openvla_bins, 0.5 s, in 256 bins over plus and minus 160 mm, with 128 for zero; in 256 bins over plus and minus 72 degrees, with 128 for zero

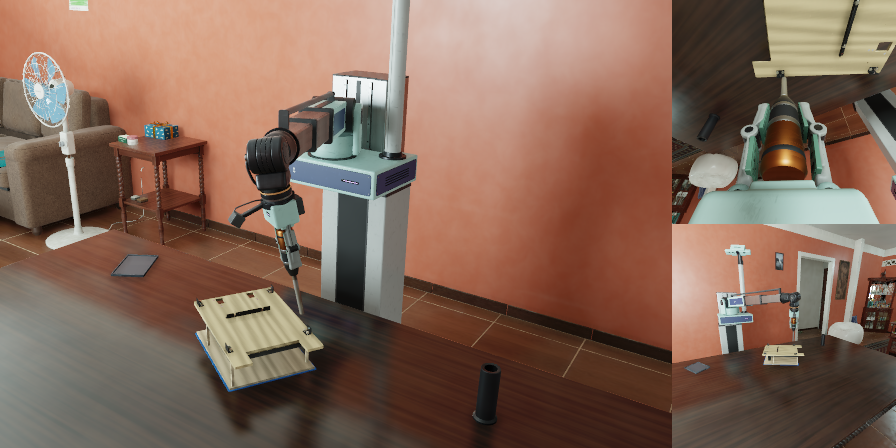R -96 70 1331, 16 90 41, -45 -31 84, 34. Base. Camera 792, 3 -94 -35

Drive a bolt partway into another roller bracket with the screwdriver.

129 137 126 131 128 128 0 128 128 128
